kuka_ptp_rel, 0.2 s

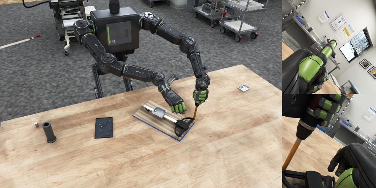R joints 74 -10 -91 46 15 -47 84, 682 145 91, 42 16 -89, 90 9 44, 2, tips 18 35 107, 18 59 108, 7 44 75, -10 40 66, -21 39 60. L joints 70 37 -90 50 40 42 130, 693 178 223, 16 -98 12, -97 -18 -15, 0, tips 68 -94 80, 22 -37 72, 5 -31 64, -11 -29 63, -29 -43 74. Torso joints 363. Base. Camera 1404 -378 907, -73 30 -62, 37 93 1

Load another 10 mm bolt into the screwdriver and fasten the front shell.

R: PTP_REL {A1 -0.04, A2 -0.32, A3 0.00, A4 -0.74, A5 0.18, A6 0.38, A7 -0.22}
R: GRIP(1.3)
L: PTP_REL {A1 -0.37, A2 -0.72, A3 -0.13, A4 -1.45, A5 -0.13, A6 0.82, A7 0.26}
